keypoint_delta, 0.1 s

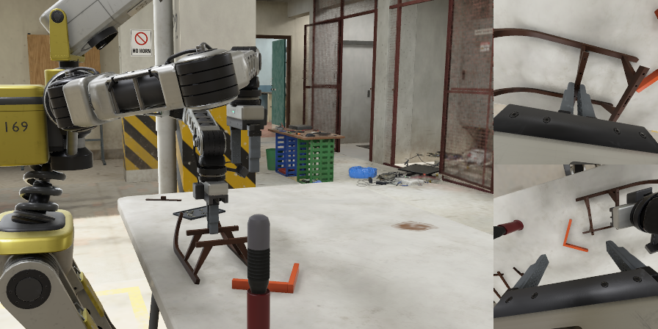R -5 175 1107, 0 100 0, -32 0 95, 110. L -83 360 1246, 0 100 0, 32 0 -95, 8. Base. Camera 447, 0 16 99, 100 0 0

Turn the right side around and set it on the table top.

R500500500 L500502500506500483494500517
